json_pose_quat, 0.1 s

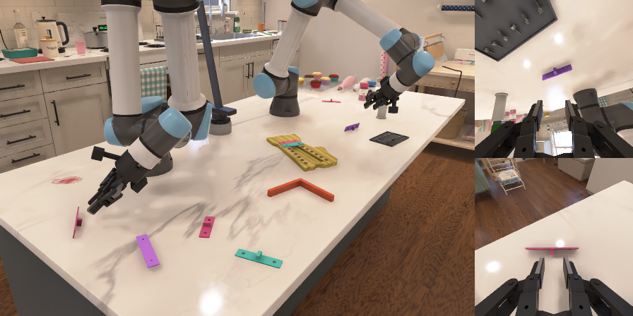R 223 -711 58, -42 -61 -67, -83 56 0, 30. L 505 360 133, -63 34 -70, -60 -78 16, 36. Camera 979 -1115 516, -57 72 -39, 78 62 1
{"right": {"position": [0.223, -0.711, 0.058], "rotation": [0.357, 0.428, -0.809, 0.188], "gripper": 0.030}, "left": {"position": [0.505, 0.360, 0.133], "rotation": [0.050, -0.862, 0.327, 0.383], "gripper": 0.036}}

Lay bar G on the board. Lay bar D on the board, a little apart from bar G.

{"right": {"position": [0.218, -0.720, 0.040], "rotation": [0.359, 0.428, -0.807, 0.193], "gripper": 0.033}, "left": {"position": [0.501, 0.363, 0.121], "rotation": [0.051, -0.882, 0.254, 0.393], "gripper": 0.033}}
